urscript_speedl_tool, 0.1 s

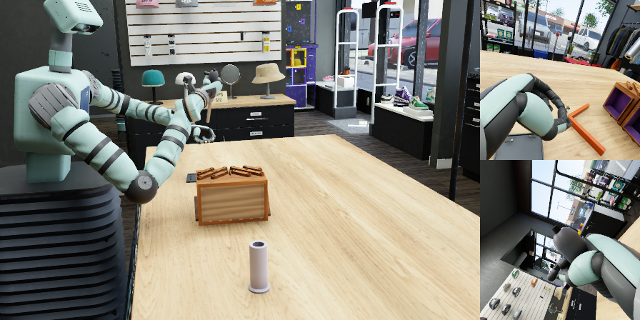R -104 134 1550, -21 -49 84, 96 6 27, 0, tips 11 47 97, 17 26 96, 5 35 64. L -135 395 1653, 19 48 -86, -98 5 -19, 0, tips 15 -34 90, 16 -44 92, 5 -37 59. Base. Camera 543, -1 27 96, 100 3 0

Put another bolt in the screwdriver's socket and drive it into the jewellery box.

speedl(in_tool([0.000, 0.000, 0.000, 0.00, 0.00, 0.00]), a=5) # right
rq_move(255) # right
set_thumb([0.000, 0.000, 0.000]) # right
set_index([0.000, 0.000, 0.000]) # right
set_middle([0.000, 0.000, 0.000]) # right
speedl(in_tool([0.038, 0.008, 0.013, 0.08, 0.32, -0.04]), a=5) # left
rq_move(255) # left
set_thumb([0.000, 0.000, 0.000]) # left
set_index([0.000, 0.000, 0.000]) # left
set_middle([0.000, 0.000, 0.000]) # left
set_base([0.000, 0.000, 0.00])
